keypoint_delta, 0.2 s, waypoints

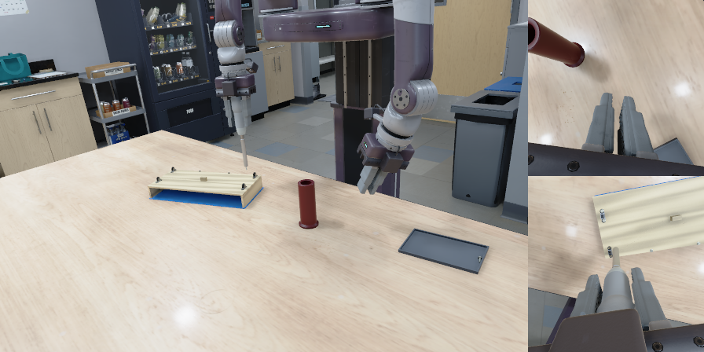R -94 276 1052, 0 100 -3, -93 1 36, 36. L 189 380 794, -31 91 29, 95 27 18, 11. Base. Camera 487, -4 39 92, 99 10 0

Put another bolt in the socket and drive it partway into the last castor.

R506510501466501513533500487 L548498443543513463541520482 B500500500
